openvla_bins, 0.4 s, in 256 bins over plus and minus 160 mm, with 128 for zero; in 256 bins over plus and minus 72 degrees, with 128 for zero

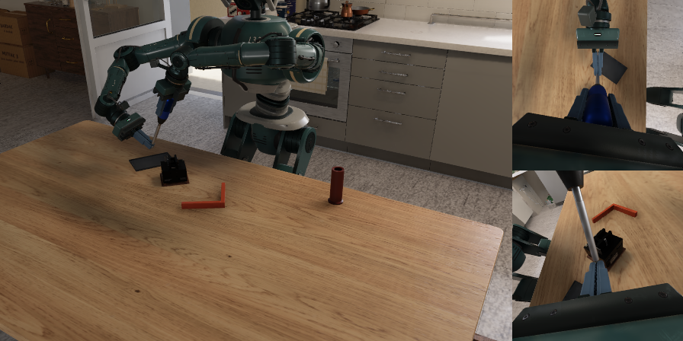R -365 -90 1713, 76 65 -7, -46 46 -76, 1. L -296 -194 1609, -38 67 64, 63 -32 71, 34. Base. Camera 1551, 0 -89 -45

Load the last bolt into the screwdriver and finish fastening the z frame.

128 128 128 128 128 128 0 129 128 128 108 162 160 0 128 128 128
